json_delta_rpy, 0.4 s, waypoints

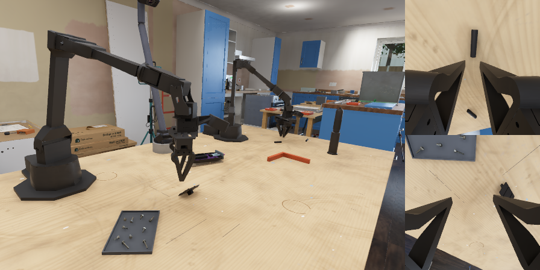R 446 -309 114, 4 1 -100, -78 63 -2, 62. L 325 612 47, 0 0 -100, -87 50 0, 22. Camera 836 -689 337, -64 74 -23, 75 66 4

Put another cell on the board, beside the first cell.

{"right": {"position": {"x": 0.7, "y": -99.2, "z": -28.7}, "rotation": {"roll": -0.8, "pitch": 1.7, "yaw": -5.4}}, "left": {"position": {"x": 0.0, "y": 0.0, "z": 0.1}}}
